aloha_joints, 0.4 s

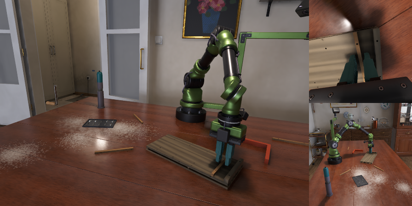R joints -34 42 -19 89 1 60 15, 452 169 39, 1 0 -100, 37 93 1, 19. Camera 1030 119 371, -91 -30 -27, -32 95 3
[-0.587, 0.738, -0.335, 1.547, 0.012, 1.049, 0.256, 0.20]

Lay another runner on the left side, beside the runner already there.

[-0.659, 0.630, -0.291, 1.636, -0.056, 1.052, 0.165, 0.25]
